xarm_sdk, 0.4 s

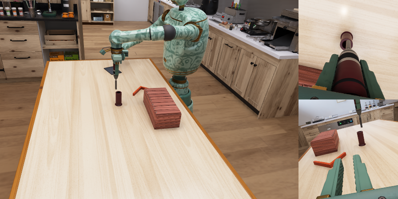R 479 -117 910, 9 100 0, 100 -9 0, 18. L 600 353 997, 0 0 -100, -1 -100 0, 33. Base. Camera 794 1638 1575, -27 -82 -51, -96 27 7
right.set_servo_cartesian([478.6, -116.9, 909.9, 152.1, -89.8, 112.6])
right.set_gripper_position(137)
left.set_servo_cartesian([599.9, 352.6, 996.9, 179.8, -0.3, -0.3])
left.set_gripper_position(259)
base.move(0.0, 0.0, 0.0)

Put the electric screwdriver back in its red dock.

right.set_servo_cartesian([478.5, -117.3, 909.8, 151.3, -89.8, 113.4])
left.set_servo_cartesian([589.5, 353.4, 984.4, 179.8, -0.3, -0.3])
left.set_gripper_position(0)
base.move(0.0, -0.1, 0.0)
